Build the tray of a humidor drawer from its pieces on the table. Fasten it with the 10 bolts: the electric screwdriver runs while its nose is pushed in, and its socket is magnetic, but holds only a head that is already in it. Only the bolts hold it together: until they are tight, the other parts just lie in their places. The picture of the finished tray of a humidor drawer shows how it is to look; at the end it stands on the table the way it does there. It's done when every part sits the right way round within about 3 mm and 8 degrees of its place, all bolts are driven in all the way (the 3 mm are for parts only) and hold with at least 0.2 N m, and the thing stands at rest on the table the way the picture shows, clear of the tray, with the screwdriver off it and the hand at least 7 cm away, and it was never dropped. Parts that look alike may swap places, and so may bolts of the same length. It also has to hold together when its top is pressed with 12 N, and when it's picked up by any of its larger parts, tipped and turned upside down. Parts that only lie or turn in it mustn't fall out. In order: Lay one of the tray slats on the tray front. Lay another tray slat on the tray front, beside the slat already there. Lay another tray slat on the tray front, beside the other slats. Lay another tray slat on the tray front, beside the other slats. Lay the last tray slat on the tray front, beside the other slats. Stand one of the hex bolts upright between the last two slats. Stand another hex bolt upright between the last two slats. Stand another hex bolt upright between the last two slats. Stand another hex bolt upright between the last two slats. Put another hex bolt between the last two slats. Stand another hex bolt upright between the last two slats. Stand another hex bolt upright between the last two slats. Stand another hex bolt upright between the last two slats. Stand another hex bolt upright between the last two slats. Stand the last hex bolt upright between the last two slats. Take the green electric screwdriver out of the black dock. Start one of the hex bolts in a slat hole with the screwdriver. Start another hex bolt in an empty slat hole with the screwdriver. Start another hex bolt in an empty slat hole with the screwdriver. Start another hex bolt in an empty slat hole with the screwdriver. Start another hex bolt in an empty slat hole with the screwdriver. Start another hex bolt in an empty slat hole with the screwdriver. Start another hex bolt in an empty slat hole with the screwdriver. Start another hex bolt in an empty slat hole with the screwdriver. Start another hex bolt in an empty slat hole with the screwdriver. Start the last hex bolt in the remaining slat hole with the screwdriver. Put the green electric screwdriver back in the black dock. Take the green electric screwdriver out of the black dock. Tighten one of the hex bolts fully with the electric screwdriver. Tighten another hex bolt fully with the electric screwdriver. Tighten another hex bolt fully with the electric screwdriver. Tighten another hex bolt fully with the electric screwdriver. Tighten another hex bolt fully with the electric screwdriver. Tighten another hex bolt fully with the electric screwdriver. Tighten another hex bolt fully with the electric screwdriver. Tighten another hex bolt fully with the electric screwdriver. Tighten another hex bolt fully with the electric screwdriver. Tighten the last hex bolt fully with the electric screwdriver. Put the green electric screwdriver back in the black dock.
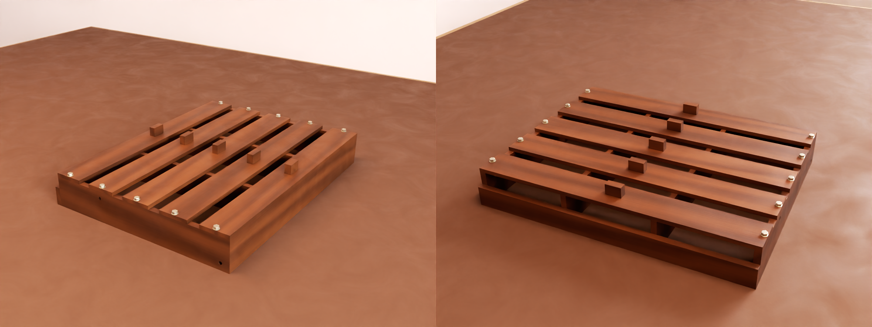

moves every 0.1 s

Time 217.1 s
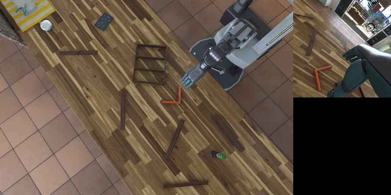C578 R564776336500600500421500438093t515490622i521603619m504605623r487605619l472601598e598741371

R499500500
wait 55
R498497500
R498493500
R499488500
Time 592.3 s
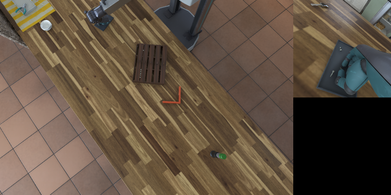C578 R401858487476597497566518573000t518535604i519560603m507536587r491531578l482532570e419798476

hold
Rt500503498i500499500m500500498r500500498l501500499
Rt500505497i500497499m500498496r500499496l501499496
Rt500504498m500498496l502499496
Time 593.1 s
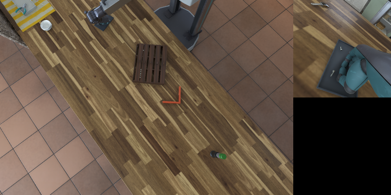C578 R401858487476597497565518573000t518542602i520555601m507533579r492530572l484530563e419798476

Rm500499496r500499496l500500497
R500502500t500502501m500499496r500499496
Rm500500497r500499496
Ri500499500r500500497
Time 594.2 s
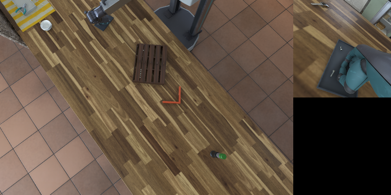C578 R401858487476597497565518573000t518542602i520554601m507533574r492529567l483531559e419799476

R500501500m500500499
R499499500
R499496501
R499494501m500500501l500500501
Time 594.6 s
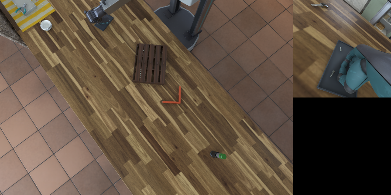C578 R401857487476597497566518573000t518543602i520554602m507533573r492529567l483531559e419798476

R500492500r499500500l500500502
R500493500m500500502
R500496500
Ri500499500l501501502
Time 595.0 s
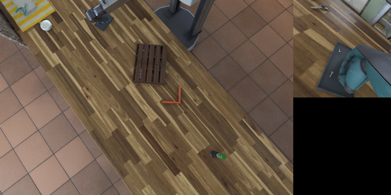C578 R401855487476597497565518573000t518543602i520554602m507533575r492529568l483530560e419795476

hold
Rm500501501
Rr500500499
hold
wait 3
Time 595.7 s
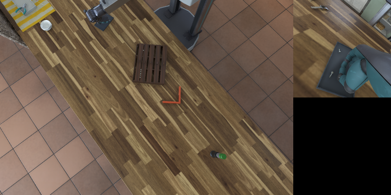C578 R401855487476597497565518573000t517543603i520554602m507534576r492530568l483531561e419795476

R502499498500498500500r500500499
R505498495500496499500
R508497493500494499500
R511496491500492500500
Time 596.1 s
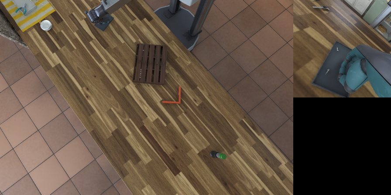C578 R404854485477597496561517578000t517543603i520554602m507534576r492530569l483531561e422795474

R513494488499489500500
R515493486499487499500m500500501
R519493485499485499500
R522492484500484499500
